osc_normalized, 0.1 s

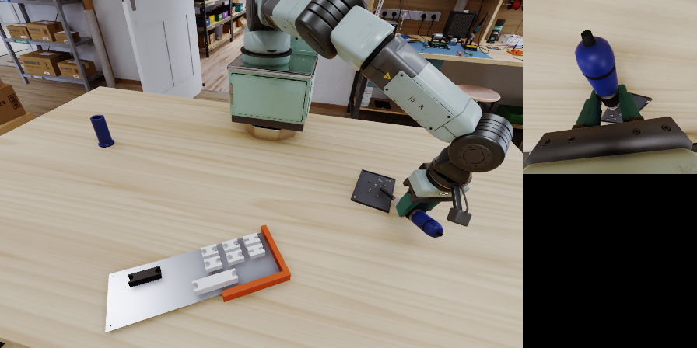R 385 401 814, -27 -9 -96, 30 -95 0, 32. Camera 897 161 1247, -77 -16 -61, -23 97 3

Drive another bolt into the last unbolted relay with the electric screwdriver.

[-0.016, -0.008, -0.001, 0.000, 0.000, 0.000, 0.99]
